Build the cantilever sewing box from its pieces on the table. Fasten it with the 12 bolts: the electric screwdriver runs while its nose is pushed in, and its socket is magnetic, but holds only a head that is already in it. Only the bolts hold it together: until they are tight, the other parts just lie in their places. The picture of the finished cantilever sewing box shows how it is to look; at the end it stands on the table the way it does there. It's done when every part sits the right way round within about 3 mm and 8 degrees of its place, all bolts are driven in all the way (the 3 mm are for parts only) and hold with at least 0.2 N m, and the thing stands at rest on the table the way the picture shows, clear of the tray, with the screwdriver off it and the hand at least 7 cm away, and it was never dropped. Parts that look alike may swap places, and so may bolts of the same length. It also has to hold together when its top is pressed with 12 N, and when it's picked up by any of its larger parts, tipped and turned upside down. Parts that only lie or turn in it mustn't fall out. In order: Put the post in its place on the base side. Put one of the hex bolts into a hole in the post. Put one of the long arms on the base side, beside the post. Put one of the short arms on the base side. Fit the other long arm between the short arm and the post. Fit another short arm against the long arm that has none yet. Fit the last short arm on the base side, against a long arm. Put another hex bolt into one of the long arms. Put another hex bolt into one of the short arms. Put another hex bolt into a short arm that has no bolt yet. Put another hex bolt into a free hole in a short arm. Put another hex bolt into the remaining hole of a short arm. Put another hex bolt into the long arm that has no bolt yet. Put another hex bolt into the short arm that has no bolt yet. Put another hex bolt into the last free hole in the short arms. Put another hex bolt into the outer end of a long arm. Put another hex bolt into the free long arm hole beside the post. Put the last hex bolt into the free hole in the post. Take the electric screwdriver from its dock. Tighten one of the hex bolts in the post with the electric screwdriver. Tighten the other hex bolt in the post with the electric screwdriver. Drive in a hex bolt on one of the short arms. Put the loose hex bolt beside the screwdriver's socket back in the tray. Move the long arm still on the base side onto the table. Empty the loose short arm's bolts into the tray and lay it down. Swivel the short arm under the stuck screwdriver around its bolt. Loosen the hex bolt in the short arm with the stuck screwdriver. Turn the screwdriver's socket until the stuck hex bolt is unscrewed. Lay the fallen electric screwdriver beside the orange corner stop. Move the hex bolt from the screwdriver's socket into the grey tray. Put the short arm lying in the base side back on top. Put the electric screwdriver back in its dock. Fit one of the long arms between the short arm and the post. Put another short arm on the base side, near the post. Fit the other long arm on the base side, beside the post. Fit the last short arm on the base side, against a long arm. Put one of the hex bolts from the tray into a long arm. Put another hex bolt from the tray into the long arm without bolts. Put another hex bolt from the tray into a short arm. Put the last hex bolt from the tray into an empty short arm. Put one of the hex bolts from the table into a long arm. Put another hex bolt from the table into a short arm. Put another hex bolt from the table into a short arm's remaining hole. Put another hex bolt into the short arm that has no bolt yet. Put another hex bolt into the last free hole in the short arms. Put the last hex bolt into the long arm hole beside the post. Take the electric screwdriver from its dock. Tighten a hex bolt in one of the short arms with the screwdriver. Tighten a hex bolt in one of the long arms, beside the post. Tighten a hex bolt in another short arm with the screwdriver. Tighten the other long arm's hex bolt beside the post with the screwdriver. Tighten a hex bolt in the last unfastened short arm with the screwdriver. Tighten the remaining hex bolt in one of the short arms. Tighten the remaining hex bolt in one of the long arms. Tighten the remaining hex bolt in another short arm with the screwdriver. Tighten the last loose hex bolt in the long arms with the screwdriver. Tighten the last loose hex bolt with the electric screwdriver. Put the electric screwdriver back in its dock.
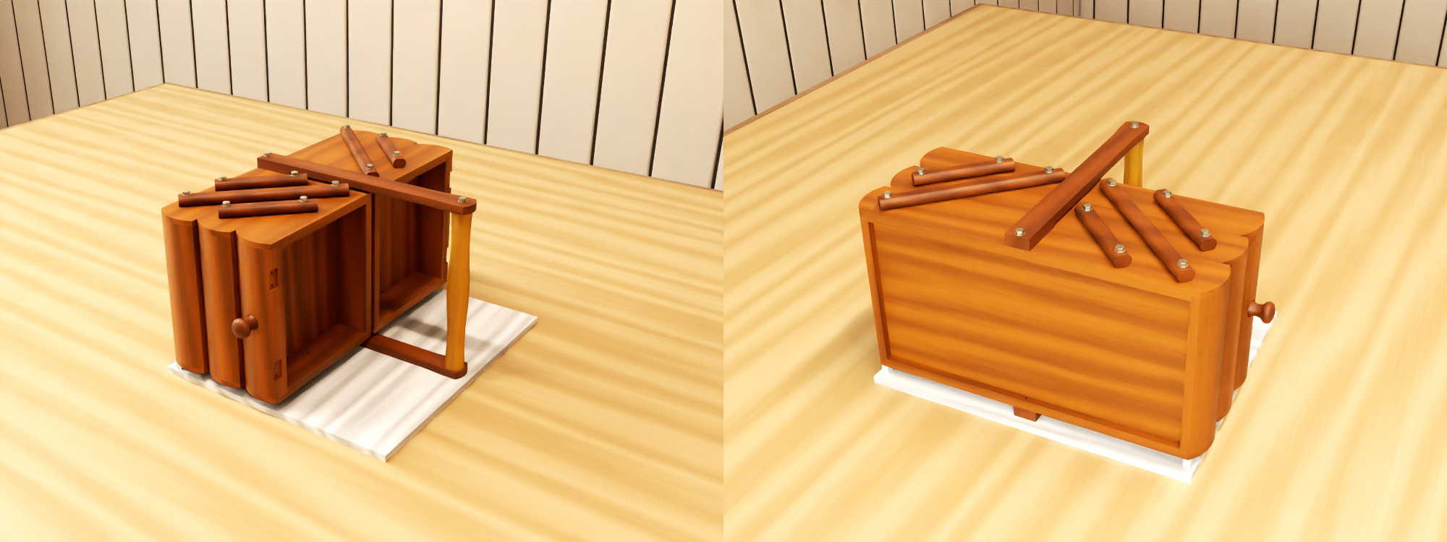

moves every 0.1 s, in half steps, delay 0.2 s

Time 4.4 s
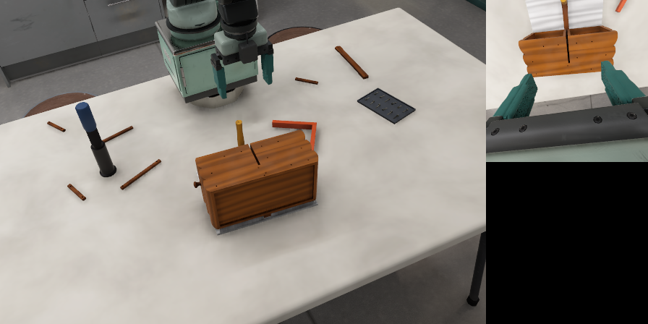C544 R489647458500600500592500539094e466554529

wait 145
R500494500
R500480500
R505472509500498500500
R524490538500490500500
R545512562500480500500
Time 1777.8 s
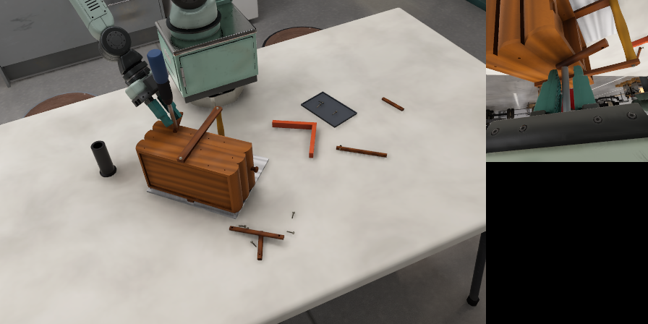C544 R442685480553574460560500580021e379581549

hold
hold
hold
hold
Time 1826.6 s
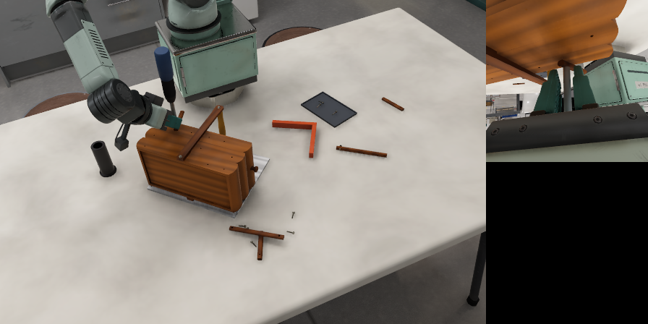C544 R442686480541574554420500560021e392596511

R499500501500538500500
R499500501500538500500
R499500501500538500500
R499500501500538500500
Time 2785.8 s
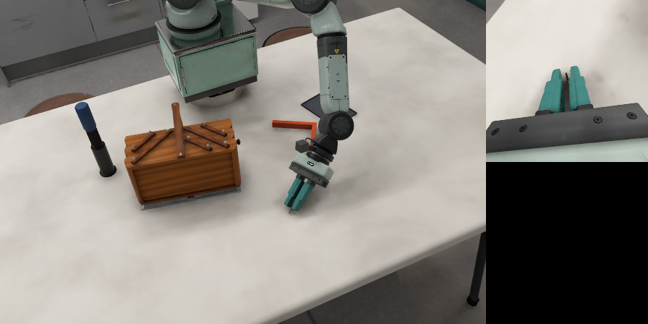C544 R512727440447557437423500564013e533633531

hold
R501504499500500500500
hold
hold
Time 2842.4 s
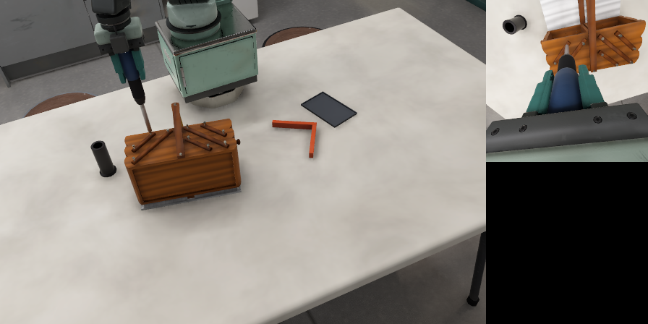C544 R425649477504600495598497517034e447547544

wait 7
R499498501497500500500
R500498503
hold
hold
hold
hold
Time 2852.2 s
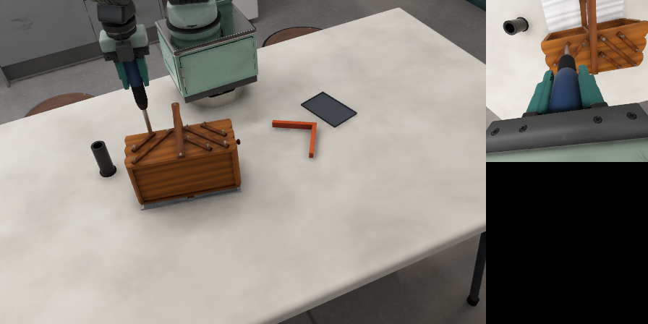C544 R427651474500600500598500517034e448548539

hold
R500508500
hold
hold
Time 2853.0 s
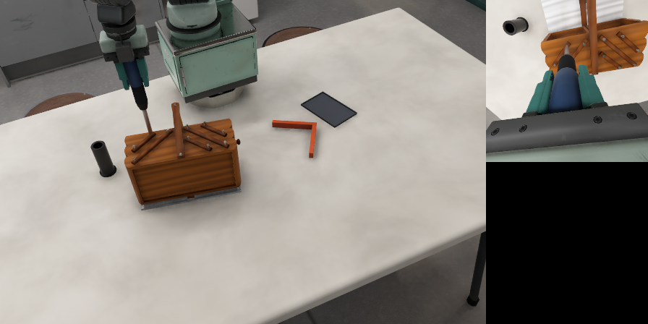C544 R427652474500600500598500517034e448548539

hold
hold
hold
R500508500
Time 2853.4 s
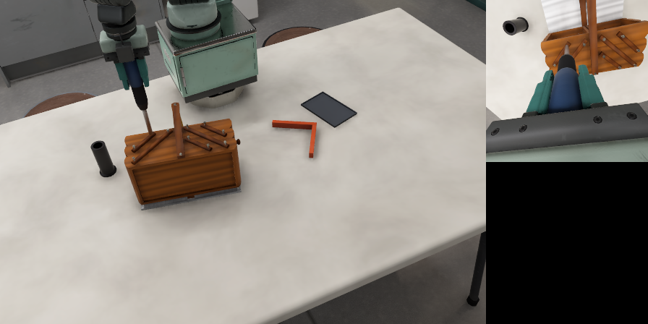C544 R427652474500600500598500517034e448548539

hold
R501508501
hold
hold
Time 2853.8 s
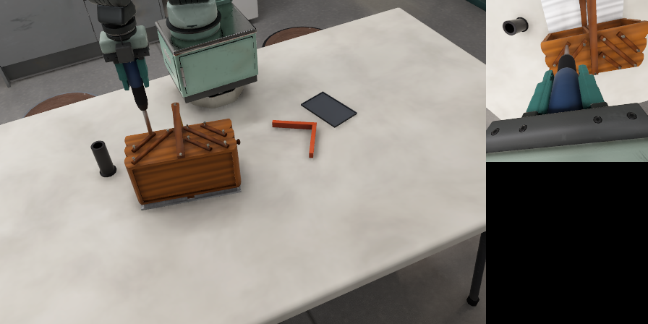C544 R427652474500600500598500517034e448548539

hold
hold
R500508500
hold
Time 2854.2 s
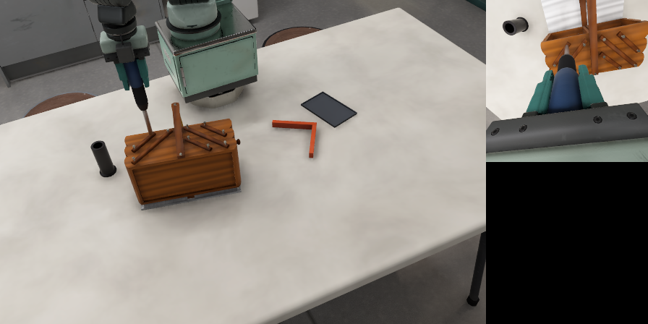C544 R427652474500600500598500517034e448548539

hold
hold
hold
hold
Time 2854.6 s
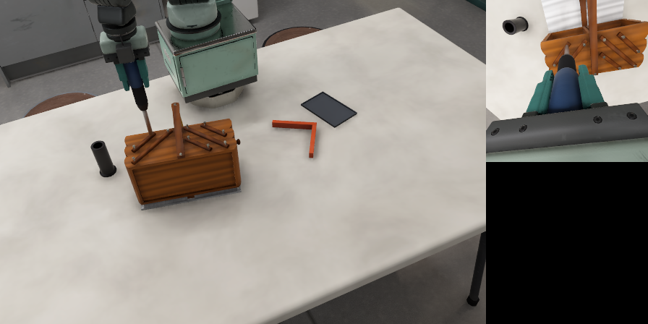C544 R427652474500600500598500518034e448549539

hold
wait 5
Re489500500
hold
hold
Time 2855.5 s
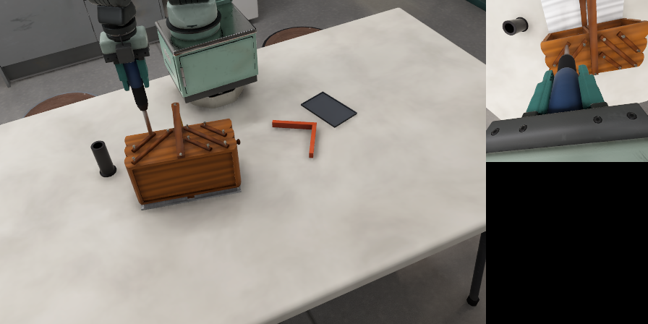C544 R427652474500600500598500518034e448549539

R501508501
hold
hold
hold
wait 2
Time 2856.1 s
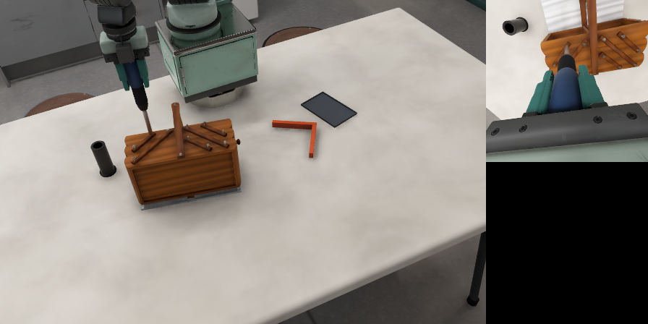C544 R427652474500600500598500517034e447548539

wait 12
R501506501
R501502501
R501498501
R501496501
R500494500
R500492500
R500488500
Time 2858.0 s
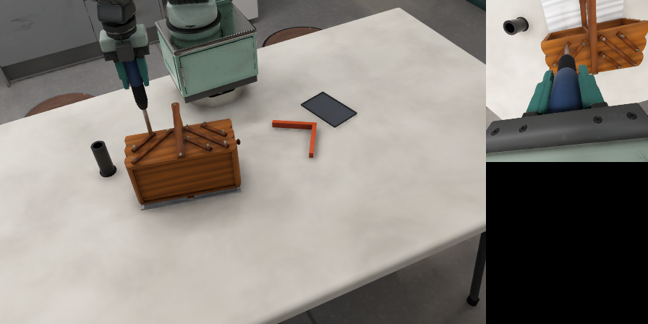C544 R427651474500600499598500517034e447548540

hold
hold
hold
hold
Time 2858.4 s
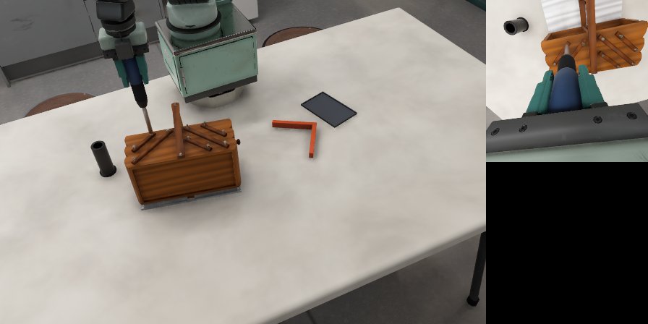C544 R427650474500600500598500517034e447548540

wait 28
R503488500
R506478500
R523480495501500501500
R543490490503500503500
R551496490504500504500
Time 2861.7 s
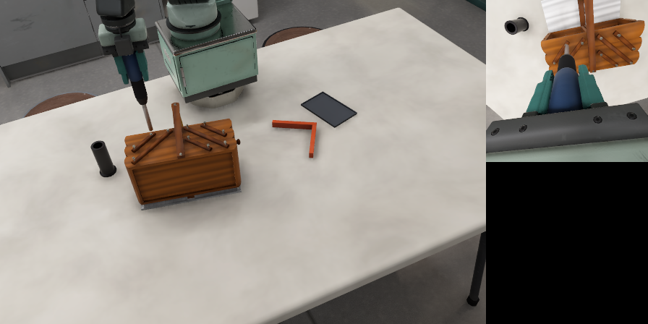C544 R429647474500600500598500517034e448547542

R547500492504500504500
R530504494
R514508498
R507506499
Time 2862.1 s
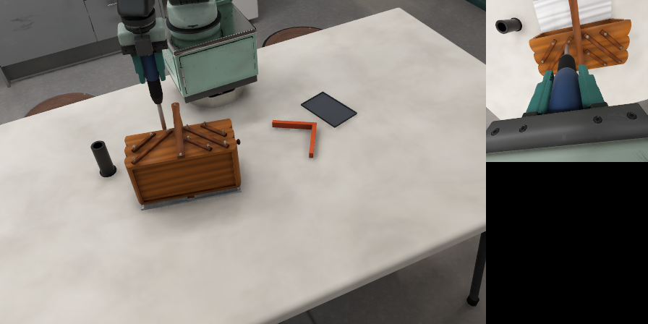C544 R438647472497600503598503517034e451548541

hold
hold
hold
hold
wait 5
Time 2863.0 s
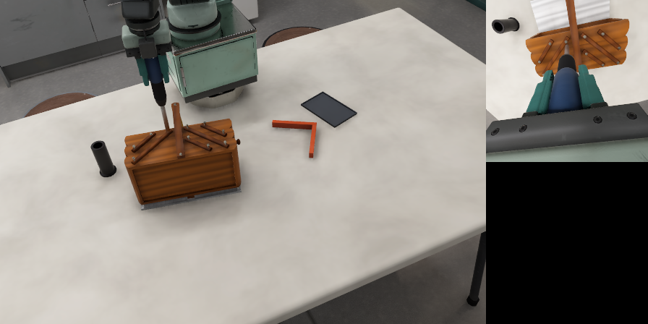C544 R439648472497600503598502517034e451548540

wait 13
R500498503
R498498507
R497498508
R498498510
R500500508
R500500506
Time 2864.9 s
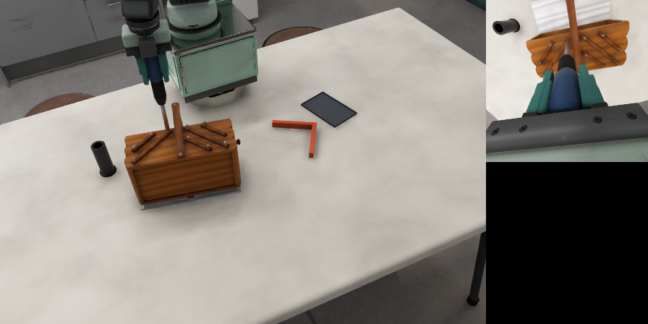C544 R439648473497600503598502517034e451548541

hold
hold
hold
hold
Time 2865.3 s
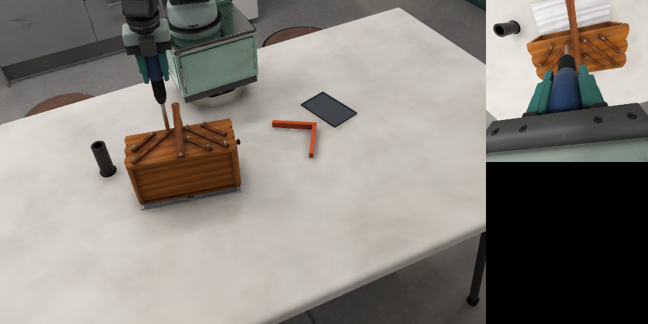C544 R439649474497600503598502517034e451547542

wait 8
R500500500
R500502500
R500502500
R500502500
hold
R500500500501492499500
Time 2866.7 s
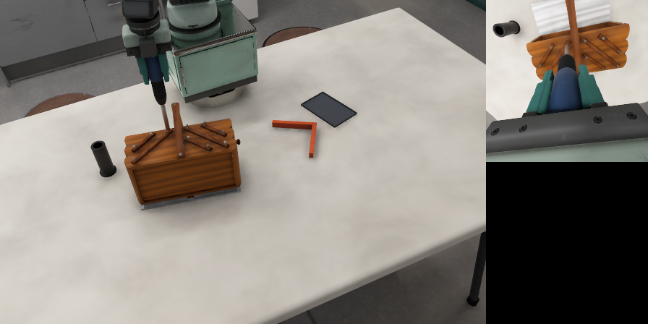C544 R439649474497600503598503517034e451548542

R500500500503478500500
R501500501503466500500
R500500503501462499500
R500500503501462499500
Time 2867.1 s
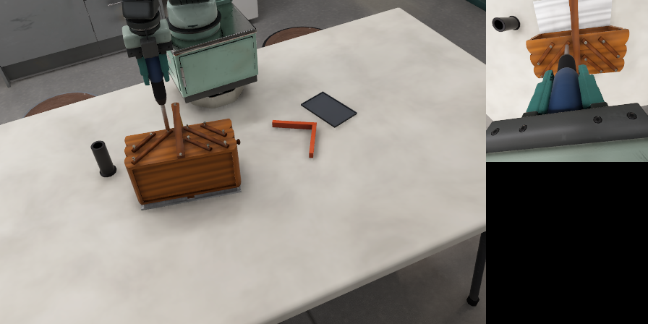C544 R439649474496600503595502532034e451548541

R500500503503462500500
R499500501503478500500
R499500501500508500500
R499500499499530501500
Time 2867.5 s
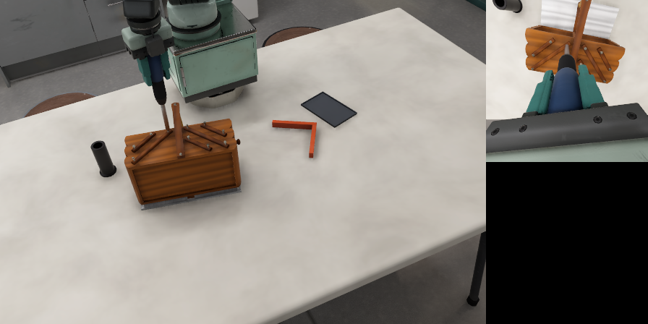C544 R439649475496600503584501554034e450548542

R500500500499538501500
R500500500500538500500
R500500500499538501500
R500500500499530501500
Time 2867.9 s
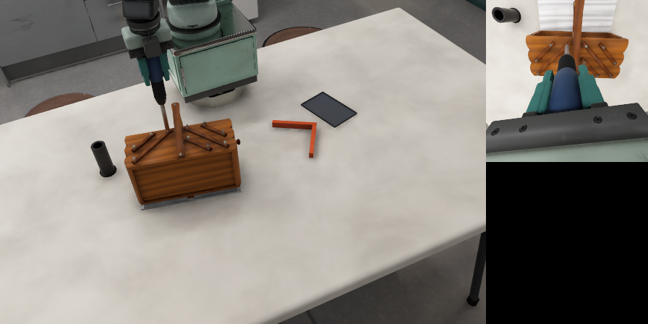C544 R438650475497600503595502531034e450548541

R500500500500514500500
hold
hold
R500500500
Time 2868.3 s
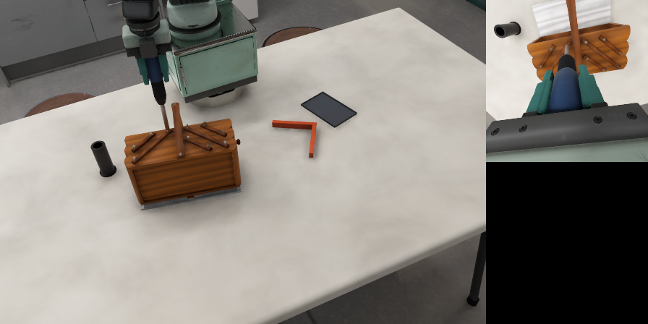C544 R438650475497600504598503518034e451548541

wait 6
R500500500499502499500
R499500501499514499500
R499500501497530500500
R499500501497536500500
R497500500497538500500
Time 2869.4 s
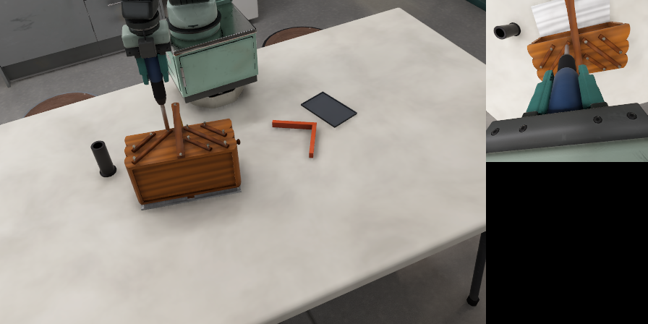C544 R438650475497600503599502510034e451548542

R497500500497538500500
R499500501497538500500
R497498503497538500500
R497498503497534500500
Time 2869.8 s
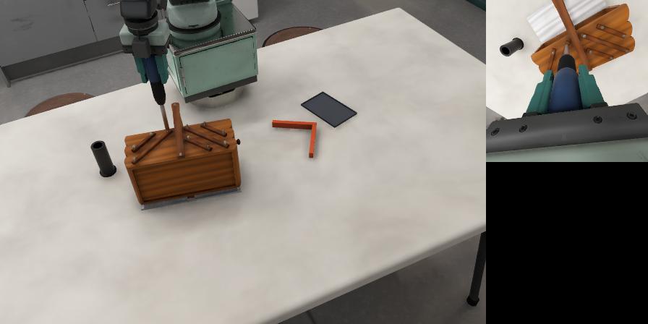C544 R438650475498600502598502481034e451547542

R499498501499508499500
R499498501499478499500
R499498501499464499500
R499498499499462499500
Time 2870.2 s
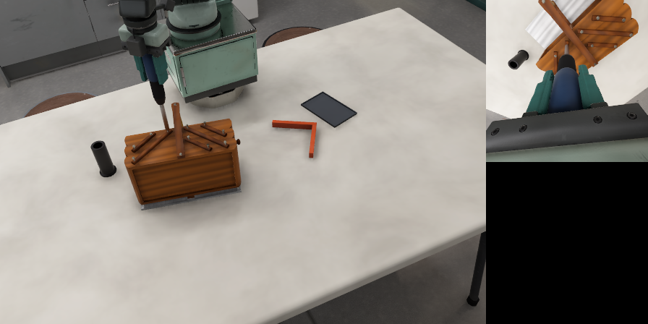C544 R437650476499600501595501468034e451547543

R499500499500462500500
R500500500500462500500
R499500501499462499500
R499500501499464499500
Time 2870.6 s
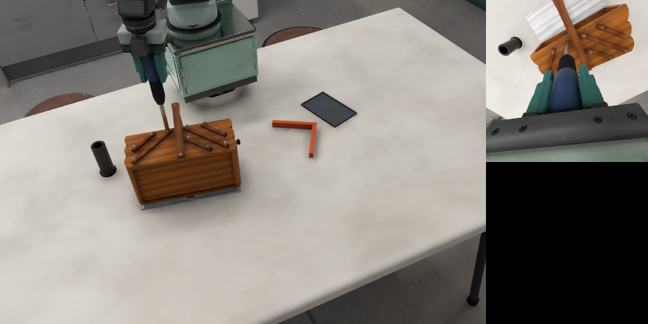C544 R437650476500600500600500497034e450547543

R500500500499478499500
hold
R501500499500498500500
hold
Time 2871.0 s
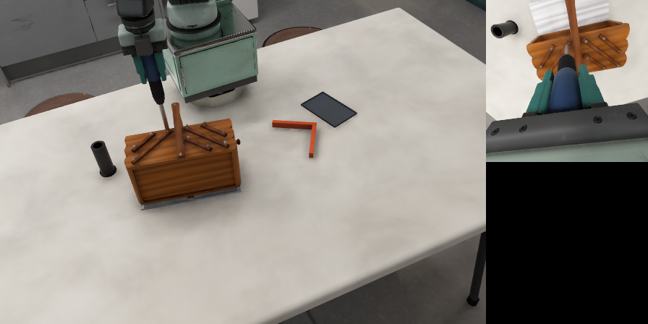C544 R437650476500600500599500517034e450547543

R500500500
hold
hold
hold
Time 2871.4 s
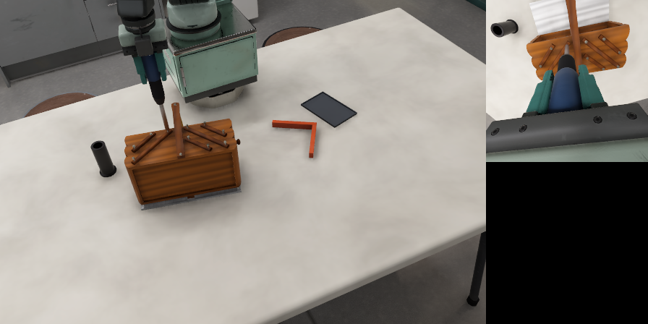C544 R437650476500600500598500518034e450547543

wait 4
R500498503
hold
hold
R500500500500500500500
hold
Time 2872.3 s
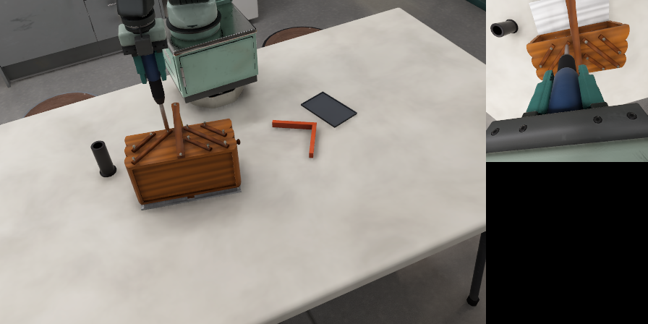C544 R437650476500600499598500518034e450547544

R500504500
R500508500
R500510500
hold
R500508500
hold
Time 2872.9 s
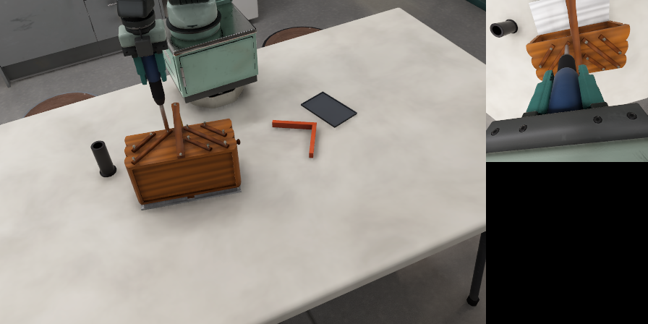C544 R437650476500600500598500518034e450547543

hold
hold
hold
R501508501
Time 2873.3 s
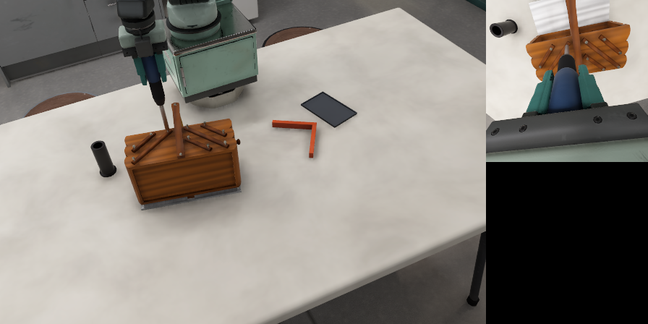C544 R437651476500600500598500518034e450547543

hold
hold
hold
hold
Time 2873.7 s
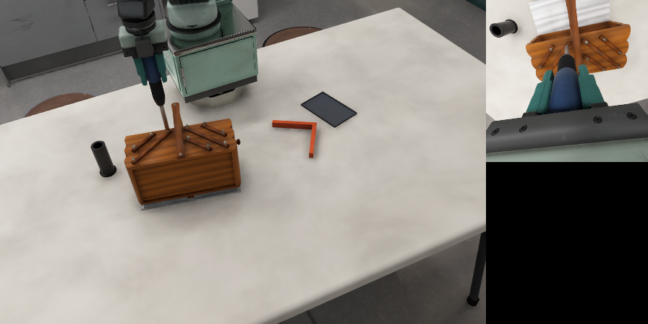C544 R437651476500600500598500518034e450547543

R500508500
hold
hold
hold
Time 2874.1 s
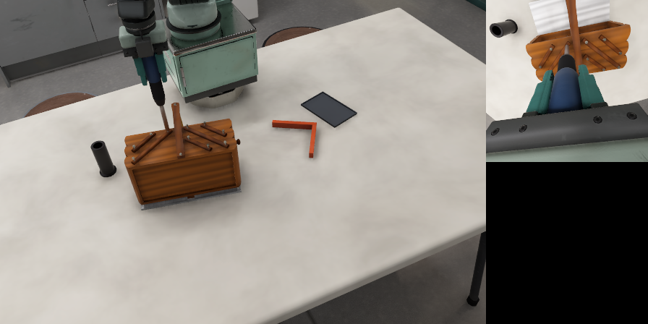C544 R437651476500600500598500518034e450547543

hold
hold
hold
R500508500
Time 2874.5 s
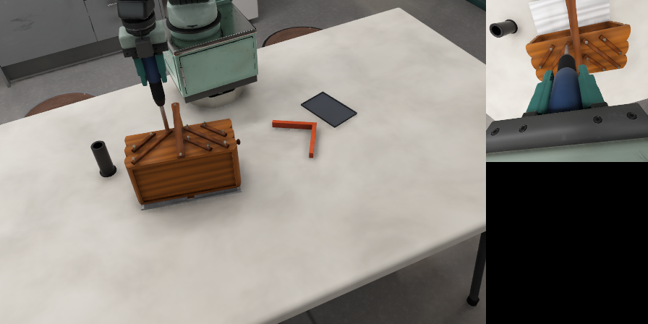C544 R437651476500600500598500518034e450547543

hold
hold
hold
hold
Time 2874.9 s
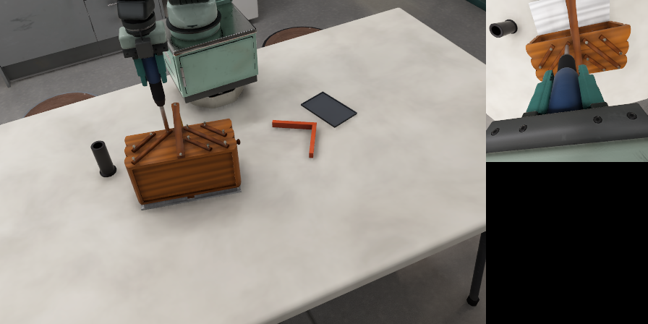C544 R437651476500600500598500518034e450547543

R501508501
hold
hold
hold
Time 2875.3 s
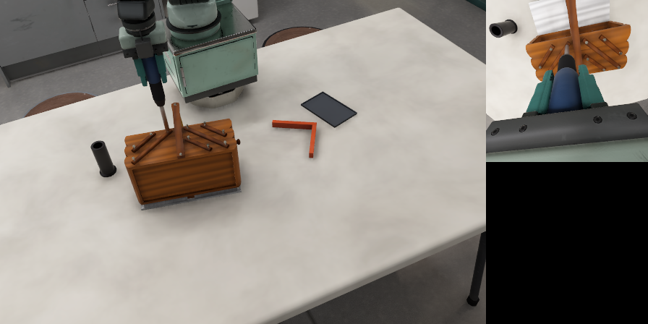C544 R437651476500600500598500518034e450547543

R500508500
hold
hold
hold
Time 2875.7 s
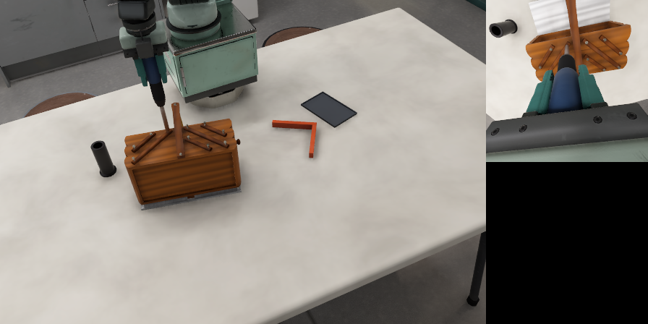C544 R437652476500600500598500518034e450547543

hold
hold
R500508500
hold
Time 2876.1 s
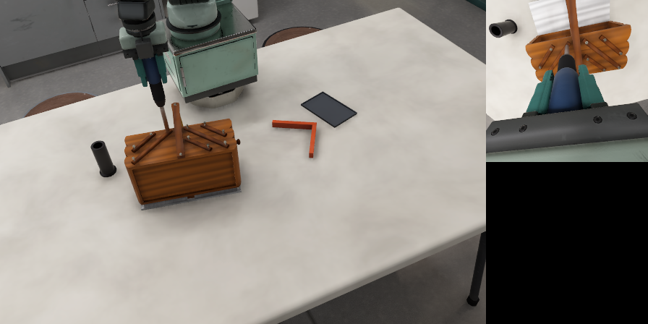C544 R437652476500600500598500518034e450547543

hold
hold
hold
R500508500
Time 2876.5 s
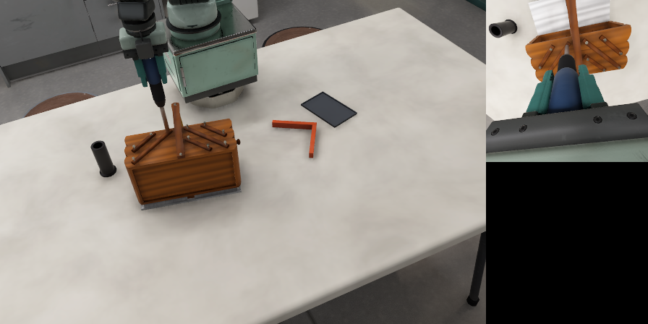C544 R437652476500600500598500518034e450547542

hold
hold
hold
hold
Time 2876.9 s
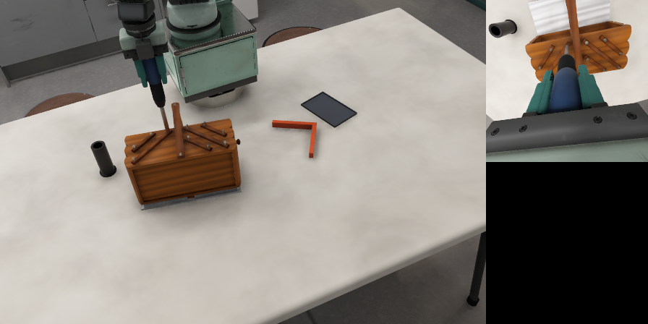C544 R437652476500600500598500518034e450547542

R500508500
hold
hold
hold
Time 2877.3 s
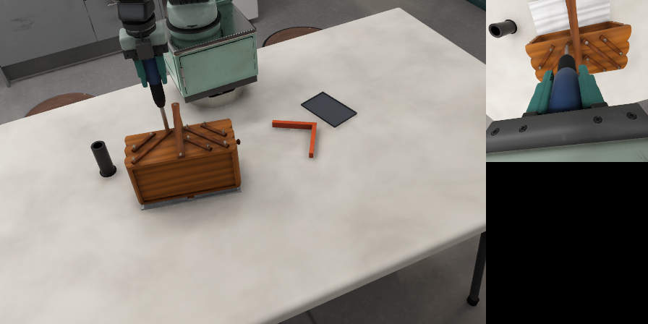C544 R437652476500600500598500518034e450547542

hold
R501508501
hold
hold
